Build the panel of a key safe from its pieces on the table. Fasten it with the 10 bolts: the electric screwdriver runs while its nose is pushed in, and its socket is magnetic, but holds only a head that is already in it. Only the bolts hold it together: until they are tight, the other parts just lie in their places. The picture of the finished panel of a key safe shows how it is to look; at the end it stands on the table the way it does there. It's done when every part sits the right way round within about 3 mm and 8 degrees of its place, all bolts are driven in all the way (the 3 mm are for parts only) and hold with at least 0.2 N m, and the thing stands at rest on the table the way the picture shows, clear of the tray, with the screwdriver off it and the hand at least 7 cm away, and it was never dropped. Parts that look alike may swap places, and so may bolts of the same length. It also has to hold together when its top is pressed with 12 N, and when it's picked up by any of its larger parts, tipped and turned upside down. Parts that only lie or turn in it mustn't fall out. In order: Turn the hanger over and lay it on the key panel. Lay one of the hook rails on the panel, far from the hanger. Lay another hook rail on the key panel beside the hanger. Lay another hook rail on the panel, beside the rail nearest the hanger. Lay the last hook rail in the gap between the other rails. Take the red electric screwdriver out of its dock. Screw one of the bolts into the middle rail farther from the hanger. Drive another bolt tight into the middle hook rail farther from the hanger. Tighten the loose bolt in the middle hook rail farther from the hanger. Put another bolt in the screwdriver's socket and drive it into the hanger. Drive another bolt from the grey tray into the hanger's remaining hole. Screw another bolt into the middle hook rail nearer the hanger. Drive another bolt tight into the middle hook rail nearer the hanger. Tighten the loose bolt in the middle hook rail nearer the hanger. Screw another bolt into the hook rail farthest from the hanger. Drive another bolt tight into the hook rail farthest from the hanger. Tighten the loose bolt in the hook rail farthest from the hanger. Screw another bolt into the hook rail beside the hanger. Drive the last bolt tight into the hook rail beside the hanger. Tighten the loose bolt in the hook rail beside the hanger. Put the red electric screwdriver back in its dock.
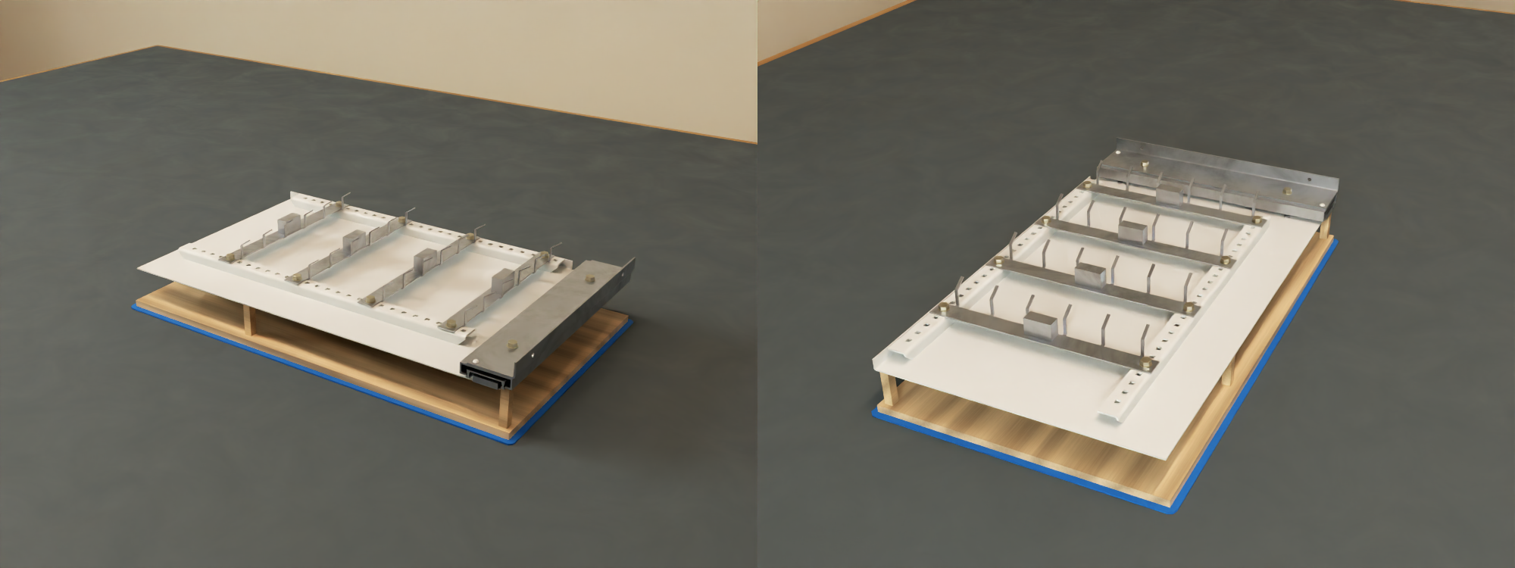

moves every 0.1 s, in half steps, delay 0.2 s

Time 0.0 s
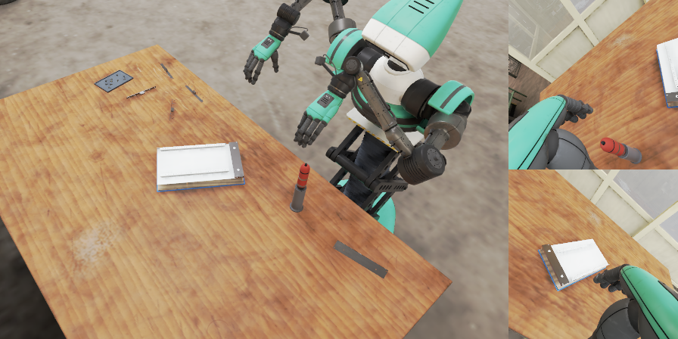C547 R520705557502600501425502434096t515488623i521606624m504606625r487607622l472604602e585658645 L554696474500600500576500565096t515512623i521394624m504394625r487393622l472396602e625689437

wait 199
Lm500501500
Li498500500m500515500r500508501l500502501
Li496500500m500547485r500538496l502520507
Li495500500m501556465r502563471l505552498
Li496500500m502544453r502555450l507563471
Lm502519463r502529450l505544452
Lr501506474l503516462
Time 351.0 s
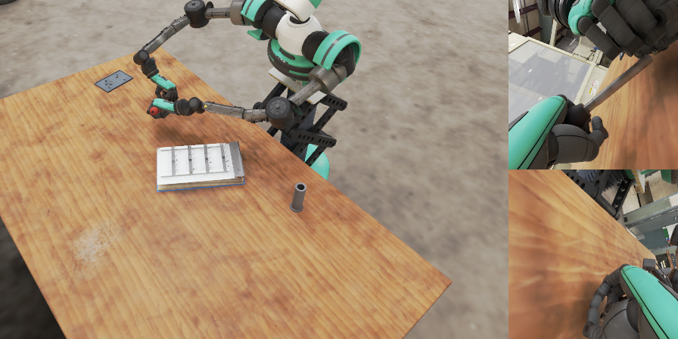C547 R420774594496592460600502494000t518540606i519552608m506544566r490542558l478541553e448707672 L408766560436573477572547449000t535437603i520463568m505464569r491468564l478470562e536727532

L501504507m500491488
L501504507
L501502507i501491488r499490491
L500502508l500491485
R501496499 L500502508
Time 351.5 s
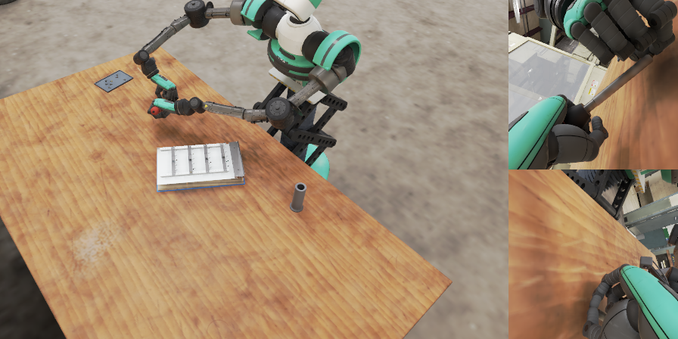C547 R420774594496592460600502494000t519540606i520552608m506545563r490543556l478542551e448707672 L408768562436573477572547449000t535437603i520463568m506464569r491468564l478470562e536728533

L501504510
Rt499505497 L501504510
R500496497497498503500 L501504510
R500496497490492507500
R501496499481488509500 Li501491489
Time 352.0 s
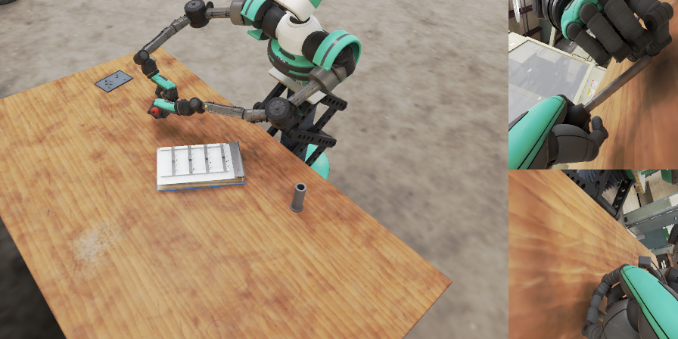C547 R420774595496592460600502494000t519539606i520552608m506545563r490543556l478542551e448707672 L408769563436574477572547449000t535437603i520463568m506464569r491468564l478470562e535729534

R501496499476490509500
R502496496476496503500
R502496496483508494500
R500496494492518488500
R500496494496516490500t498505497 L501498504
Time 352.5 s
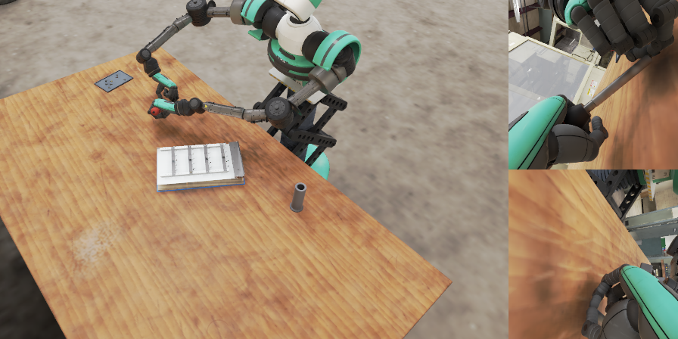C547 R420774595494584446600506499000t520540606i520552608m506545563r490543556l478542551e450708677 L408769563436574478572547449000t535437603i520463568m506464569r491468564l478470562e535729535

R500494494499506496500i500495498 L503494503
L503494500
L501492499
Ri501495497 L500492497
L501492499
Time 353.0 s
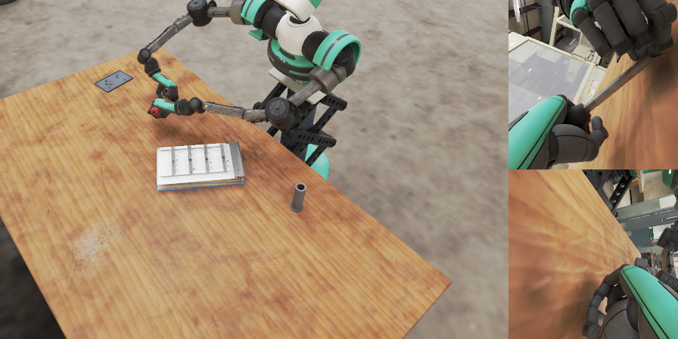C547 R420774594494583445600501491000t519540606i519552608m506545563r490543556l478542551e450708678 L408769562436574477572547449000t535437603i520463568m506464569r491468564l478470562e536729534

R500498500 L501494499
hold
Rt500504498i501496498
Rt500505497i501495497
hold
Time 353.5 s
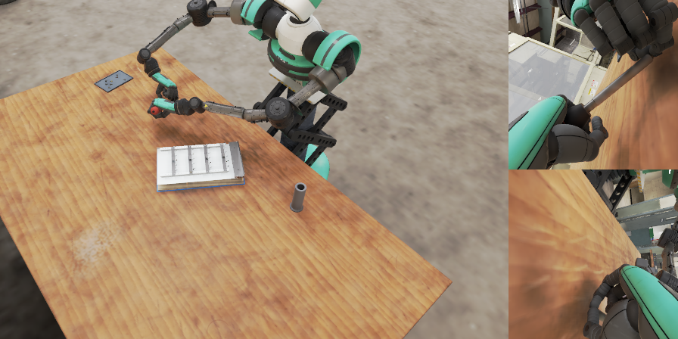C547 R420774594494583445600501491000t518540606i519552608m506545563r490543556l478542551e450708678 L408768562436573477572547449000t535437603i520463568m506464569r491468564l478470562e536728534

Rt500504498i500496498
Rt500503498i500497498m500499501r500500501
Rt500502499i500498499m500499502l501500501 L503496497m500491487
Rm500499503r500499502l501499502 L502494493
Rt500501499m500500503r500499503l501499503 L500492489
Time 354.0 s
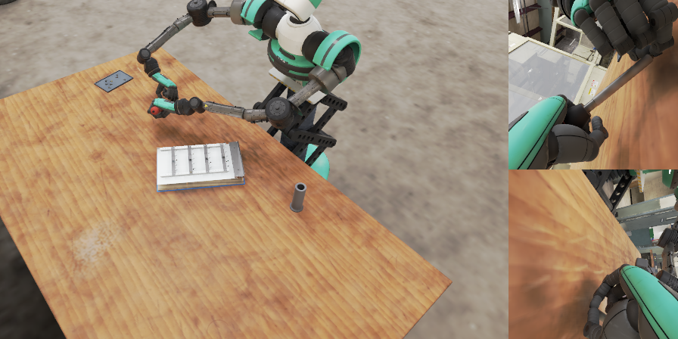C547 R420774594494583445600501491000t517540606i519552608m506545563r490543556l478542551e450708678 L408768562436573477572547449000t535437603i520463568m506464569r491468564l478470562e536728534

Rm500500503r500499503 L500492489
Ri500499499m500500503r500499503l500499502 L500494489r499490490
Rm500500503l500499502 L502492490
Rr500499502 L503494492
R501500499t500501500m500500502
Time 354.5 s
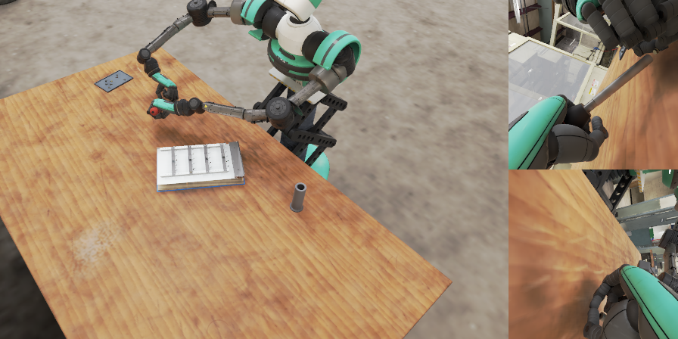C547 R420774594494583445600501491000t517539606i519552608m506544568r490541561l479540555e450708678 L408767559436573477572547449000t535437603i520463568m506464569r491468564l478470562e536727532

Rl500500501 Lm499491488
hold
Rm500500501r500500501 Li500490489
hold
hold
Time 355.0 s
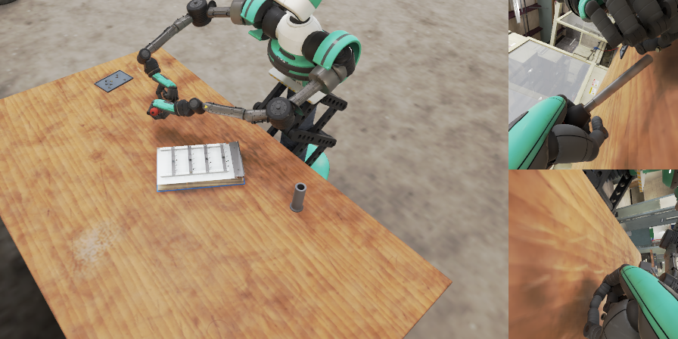C547 R420774594494583445600501491000t517540606i519552608m507544570r490541562l478539556e450709678 L409766558436573477572547449000t535437603i520463568m505464569r491468564l478470562e536727531

Ri500499500 L500496500
hold
Lr499490491
R500498500508500500500e493490490 L501498501
R500498500520498501500
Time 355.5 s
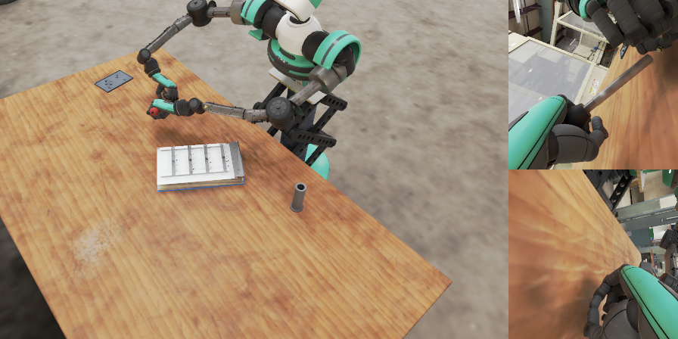C547 R420774594494583445600501491000t517540606i519552608m507544570r490541563l478540557e450709678 L408766558436573477572547449000t535437603i520463568m505464569r491468564l478470562e536727531

R499496499525496501500
R501496499524496499500 Lm500491488
R501496499516498499500
hold
Li501490489
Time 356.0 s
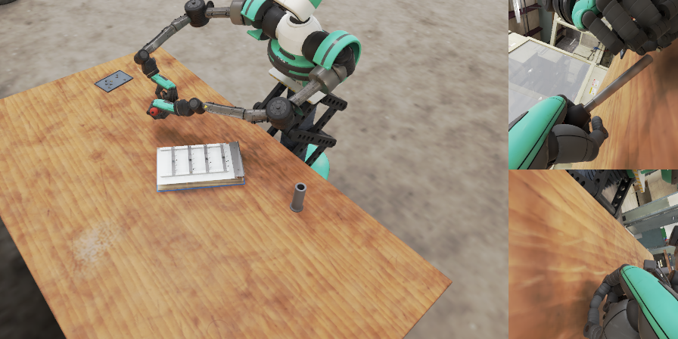C547 R420774594496591459600502494000t517540606i519552608m507544570r490541563l479540557e448707673 L408766558436573477572547449000t535437603i520463568m505464569r491468564l478470562e536727531

hold
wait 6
Ri500498499
hold
L501498501
Rt501504498i501496498r500500499 L501502507e498498504
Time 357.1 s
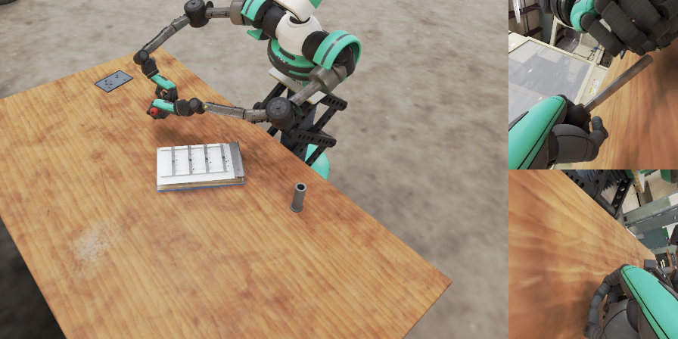C547 R420774594496592460600502494000t517540606i519552608m507544570r490541563l479540557e448707672 L408766558436573477572547449000t535437603i520463568m505464569r491468564l478470562e536727531

Rt501505497i501495497m500500497r500500497l501501498 L500506514
L499506517
R501498501i501495497m500500497r500500497l501501498 L501504513
R500498500m500500497r500501497l500500498 L501502510
Rm500500497l500500498 L501504510r498490490
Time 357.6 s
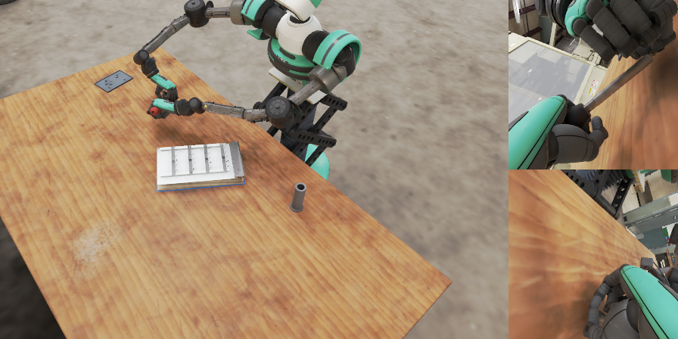C547 R420774594496592460600502494000t517540606i519552608m507544568r490541561l479540555e448707672 L408767561436573477572547449000t535437603i520463568m505464569r491468564l478470562e536727533

Rm500500497r500501497l500500498 L501504507
Rm500501497l500501498 L501504510
Rr500501498 L501504510
L502504511
Rr499501499 L502504511
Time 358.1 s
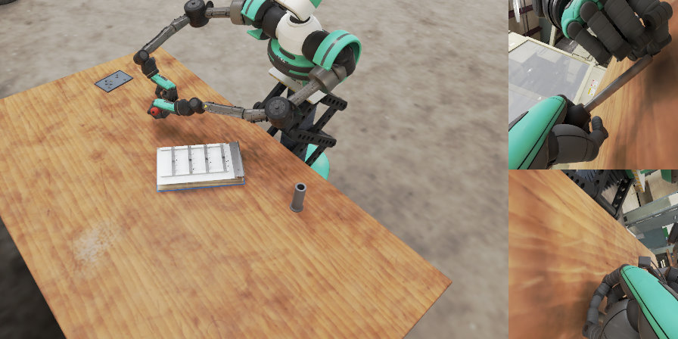C547 R420774595496592460600502494000t519539606i519552608m507544564r490542557l479541552e448707672 L408769562436573477572547449000t535437603i520463568m505464569r491468564l478470562e535728535

L502504511
R502494496491494505500 L502504511
R502494496481488509500t499505497
R500494497476488509500 Lr499490491l501491485
R499494496476492506500
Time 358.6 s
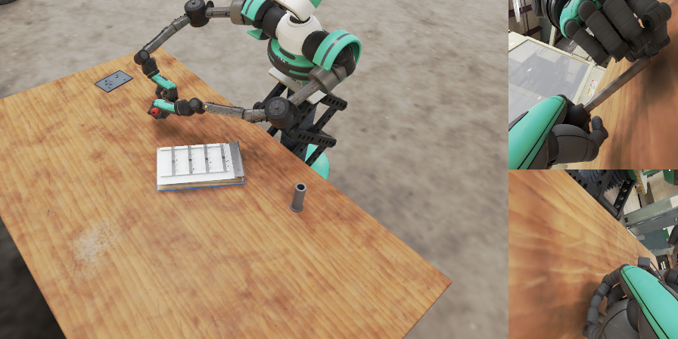C547 R420774595495590457600504496000t519539606i519552608m507545563r490543556l478541551e448707673 L408770563436574478572547449000t535437603i520463568m505464569r491468564l478470562e535729535

R499494496482504498500 Li502491489m500490488
R500494494489516488500i501494496
R500494494495518488500 L501498504
L503496503l500491485
L503494500i501491489
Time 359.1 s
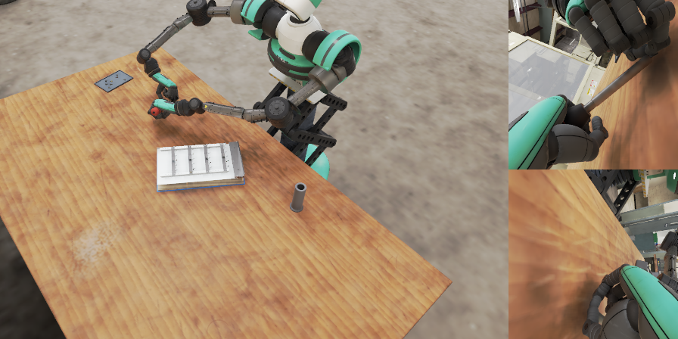C547 R420774595495583445600501493000t519541605i520551608m507545563r490543556l478541551e450708677 L408770563436574478572547449000t536437603i520463568m506464569r491468564l479470562e535729536

L501494499
L500492497
L500492497r499490490
L500492497
Li500491489
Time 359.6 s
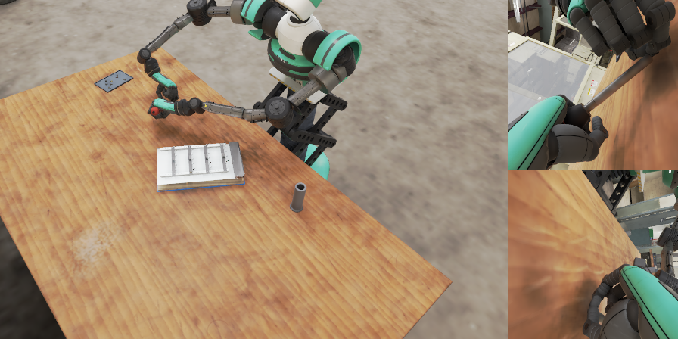C547 R420774594494583445600501491000t519541605i520551607m507545563r490543556l478541551e450708678 L408769562436573477572547449000t536437603i520463568m506464569r491468564l479470562e535729535

L501496499
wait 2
R500500500t499503499i500496498 Lm500491488
Rt499502500i500497499
Rt499501500i500498499m500500502r500500501l500500501 L501498499
Rt500501500m500499503r500500502l500499502 L502496496
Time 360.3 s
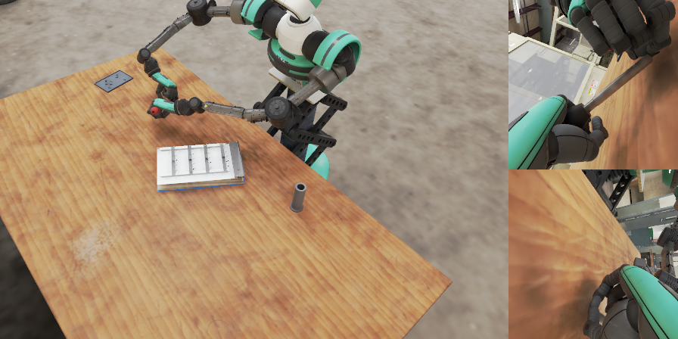C547 R420774594494583445600501491000t518541605i519551608m507545563r490543556l478541551e450708678 L408768562436573476572547449000t535437603i520463568m506464569r491468564l479470562e535729535

Rm500499504r500499503 L502492493
Rm500499503r500499503l501499502 L502490490
Rt500501500m500500503r500499503l501499502 L500490489
Rt499500500i500498499m500500503l501499502 L500492489
Rt499500500r500500502l500500502 L500494492
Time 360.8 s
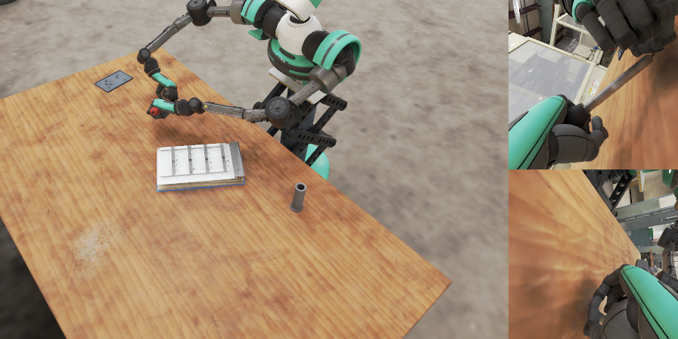C547 R420774594494583445600501491000t518541606i519551608m507544567r490542559l478540553e450708678 L408768560436573476572547449000t535437603i520463568m506464569r491468564l479470562e536728534

Rt500500501r500500502
Rt500501500m499500501l500500501 L501496499
Rt500501500
Rm500500501
Rm500500501l501500501
Ll499491486
Lm500491487
hold
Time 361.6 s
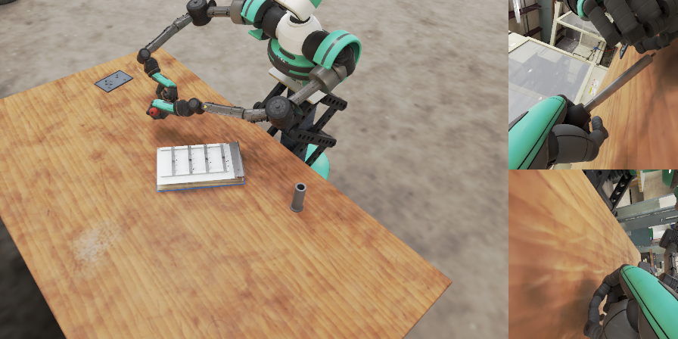C547 R420774594494583445600501491000t517541606i519552608m506543570r490541562l479540557e450708678 L408767559436573477572547449000t535437603i520463568m506464569r491468564l479470562e535726532

hold
hold
Ll500491485
hold
Rr500499501 Lm499490489
hold
hold
Rm500500501
Ll501491485
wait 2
Lm500490490
hold
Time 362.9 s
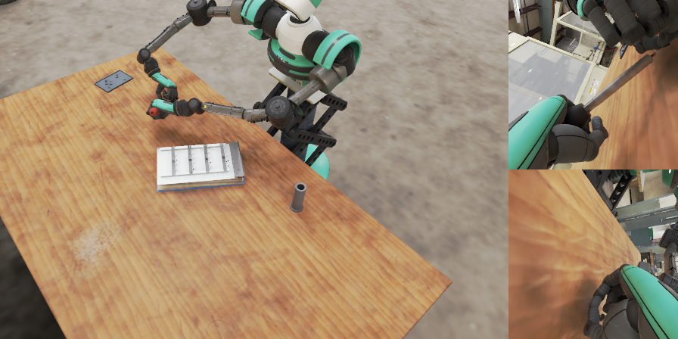C547 R420774594494583445600501491000t517541606i519552608m506543571r490540563l479540557e450708678 L408767559436573477572547449000t535437603i520463568m506465568r491468564l478470562e535726532

hold
hold
hold
Ll500491485
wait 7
Lm499491488
hold
Li501491488
hold
hold
hold
Lm500491488
hold
hold
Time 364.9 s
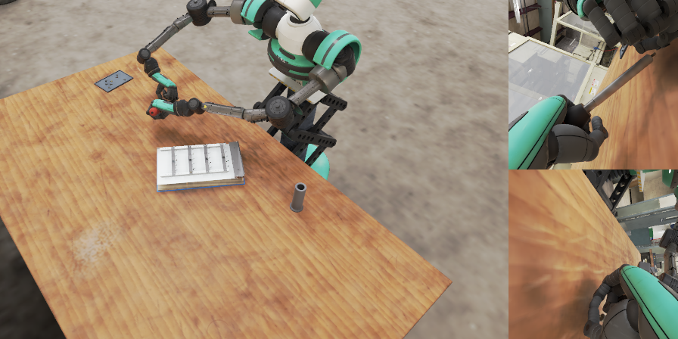C547 R420774594494583445600501491000t517541606i519552608m506543571r490540563l479540557e450708678 L408767559436573477572547449000t535437603i520463568m505464569r491468564l478470562e535726532

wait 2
Lr498490491
R501496504t500499500i500499499 L501496499
R501490510500502500500t500497500i500503499m500501502r500500501l500500501 L502494496
R492484518501516499500t500495501i499507500m500500502r500500502l500500502 L503492492
R482480525506538497500t500495501i499507500m500500502 L502492490m500491487
R472484529509556497500m500500502r500500502 L506488486496500501500r499490490
R469488526507562496500t500498500l500499501 L512482481491500503500
